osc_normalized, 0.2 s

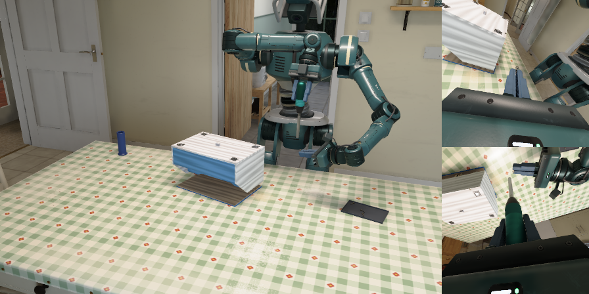R 430 72 395, 43 -10 -90, 22 98 0, 34. L 428 101 179, -40 -89 -23, -91 36 22, 2. Base. Camera 1869 270 757, -88 -31 -36, -33 94 0

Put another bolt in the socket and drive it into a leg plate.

[-0.006, 0.028, -0.015, 0.000, 0.000, 0.000, 0.98, -0.014, -0.040, 0.085, -0.165, -0.157, -0.053, 0.93, 0.000, 0.000, 0.000]
